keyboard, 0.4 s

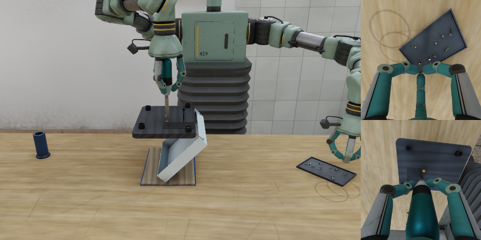R -41 236 851, 2 100 1, 43 -2 90, 23, tips 0 -19 146, 21 8 146, -13 12 146. L 495 462 816, -7 100 -6, -57 0 82, 11, tips 0 14 133, 12 -7 132, -12 -7 133. Base. Camera 515, 0 37 93, 100 1 0

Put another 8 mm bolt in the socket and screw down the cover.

R> a1 f1 w1 x15 L> d11 f29 s2 i2 e1 l2
